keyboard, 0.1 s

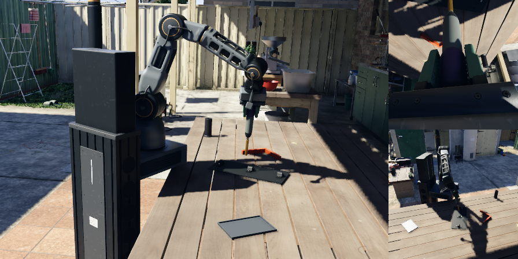R 229 313 1517, 0 92 39, -100 -2 5, 35. Base. Camera 571, 1 25 97, 100 -3 0

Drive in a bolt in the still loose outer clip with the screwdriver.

> a15 f2 w17 k1 q6 l1 x35
